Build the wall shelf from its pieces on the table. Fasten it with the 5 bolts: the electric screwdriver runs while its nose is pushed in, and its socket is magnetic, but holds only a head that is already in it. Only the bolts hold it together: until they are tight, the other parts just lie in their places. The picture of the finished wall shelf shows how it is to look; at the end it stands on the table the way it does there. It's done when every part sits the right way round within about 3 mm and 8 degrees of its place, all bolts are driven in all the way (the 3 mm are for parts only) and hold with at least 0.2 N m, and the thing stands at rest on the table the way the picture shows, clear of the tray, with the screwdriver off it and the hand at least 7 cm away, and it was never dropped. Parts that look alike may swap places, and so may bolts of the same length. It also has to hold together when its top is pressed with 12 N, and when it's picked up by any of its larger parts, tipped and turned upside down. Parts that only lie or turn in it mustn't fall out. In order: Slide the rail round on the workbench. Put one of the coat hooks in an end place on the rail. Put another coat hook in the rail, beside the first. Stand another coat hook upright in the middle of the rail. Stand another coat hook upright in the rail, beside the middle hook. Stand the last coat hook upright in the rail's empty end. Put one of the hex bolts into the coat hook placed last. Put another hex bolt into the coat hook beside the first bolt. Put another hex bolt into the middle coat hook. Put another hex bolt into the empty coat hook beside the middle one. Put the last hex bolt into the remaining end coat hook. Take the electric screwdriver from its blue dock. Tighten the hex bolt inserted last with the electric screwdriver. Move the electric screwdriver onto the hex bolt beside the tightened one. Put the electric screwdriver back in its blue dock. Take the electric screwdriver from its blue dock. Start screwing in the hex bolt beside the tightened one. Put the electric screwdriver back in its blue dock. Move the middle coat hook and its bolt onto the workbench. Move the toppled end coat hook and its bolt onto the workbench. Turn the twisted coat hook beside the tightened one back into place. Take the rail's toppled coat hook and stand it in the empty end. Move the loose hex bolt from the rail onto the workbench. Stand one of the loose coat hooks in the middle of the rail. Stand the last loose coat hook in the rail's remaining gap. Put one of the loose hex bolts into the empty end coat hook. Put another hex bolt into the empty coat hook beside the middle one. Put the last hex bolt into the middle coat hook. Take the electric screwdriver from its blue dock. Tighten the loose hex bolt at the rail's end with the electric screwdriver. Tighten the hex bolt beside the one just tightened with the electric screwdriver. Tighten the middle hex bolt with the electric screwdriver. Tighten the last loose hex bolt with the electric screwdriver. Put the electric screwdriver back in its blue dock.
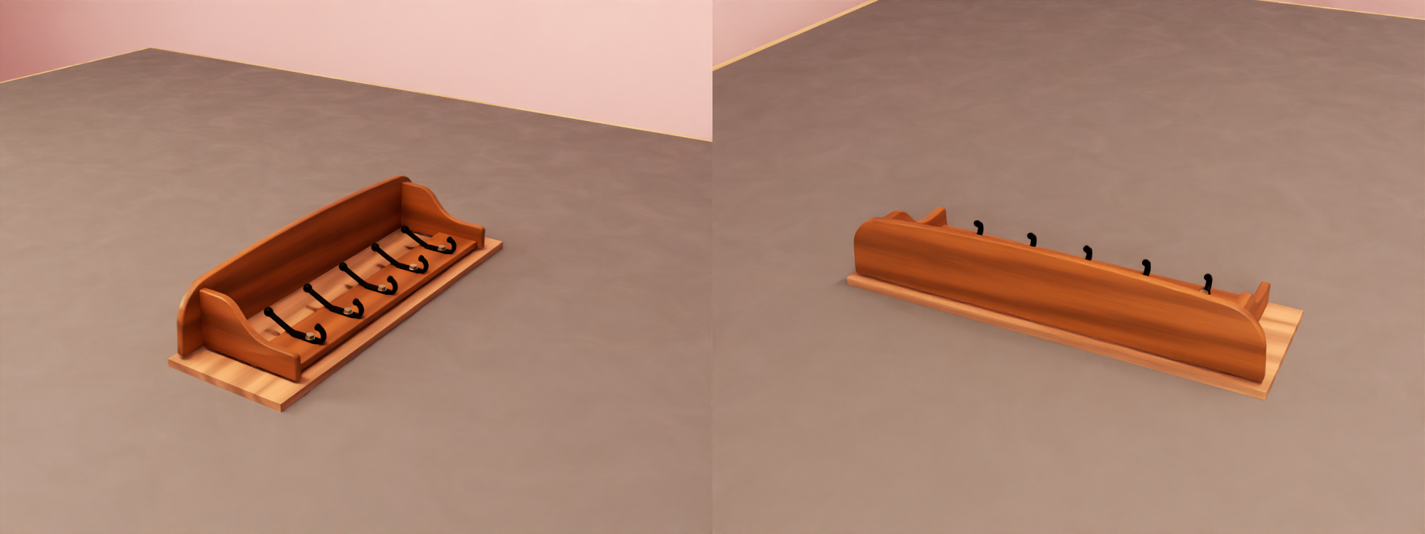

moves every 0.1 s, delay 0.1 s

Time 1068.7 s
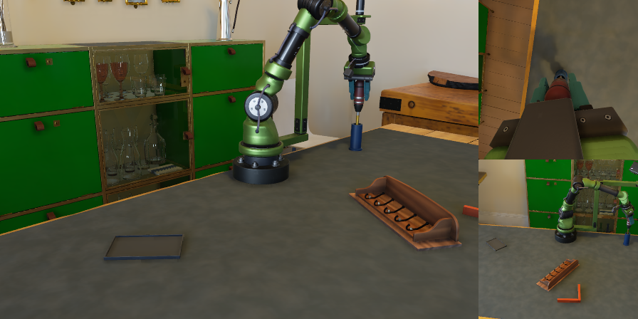C517 R601566648516593533591499458038e547491569

R509472491499506501500
R515479485499509501500
R520486479498513502500
R525492473497517503500
R528498467497520503500
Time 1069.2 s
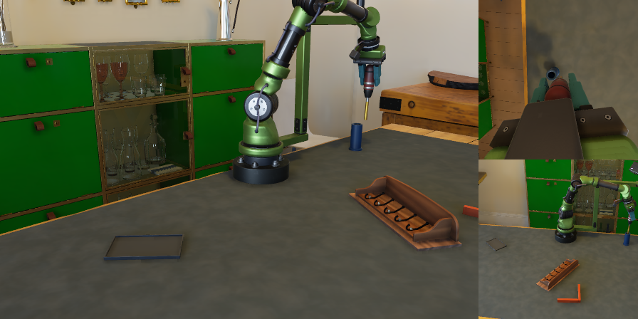C517 R609554640518594528582501443038e544489569

R530502461497523503500
R529503457497526503500
R527503455497527503500
R523503453497527503500
R519503451497528502500
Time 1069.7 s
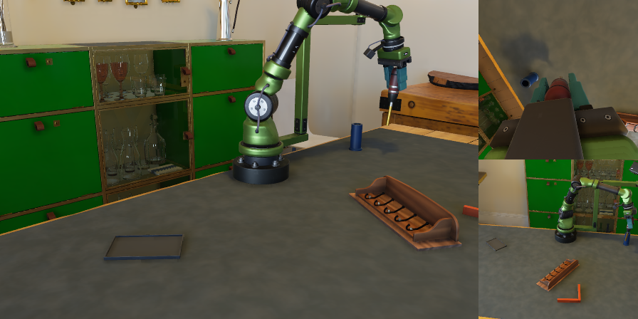C517 R625556617522597513546501411038e547490568

R517503450497529502500
R513503449497529502500
R507503448497530501500
R502502447497531501500
R497502447497531501500
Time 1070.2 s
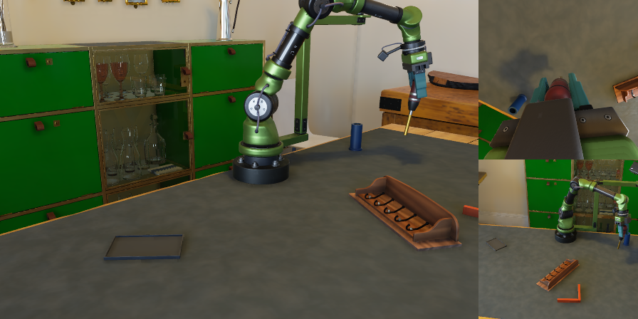C517 R632558588521598495491497400038e547491566

R492502448497530500500
R488502448497530500500
R484502449497531499500
R479503451497530499500
R475502453498529499500
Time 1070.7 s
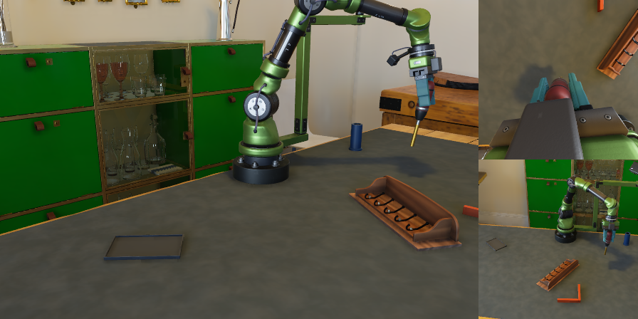C517 R626559559514597479436493423038e543489564

R471501455498529499500
R467501457497529498500
R464501459497528498500
R462501462497526498500
R461501465497526498500
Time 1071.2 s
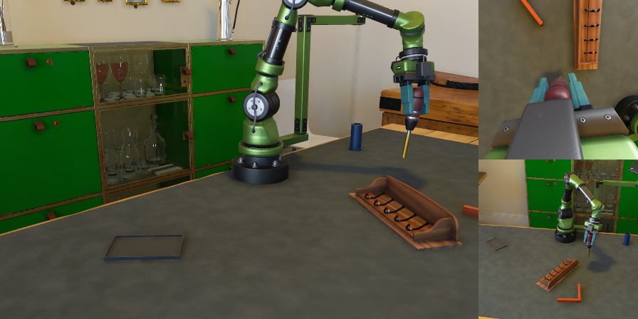C517 R609561535503595470405493468038e534486563

R460501468497525498500
R459501470497524498500
R461503473497522498500
R466505477497519499500
R473508483498515499500
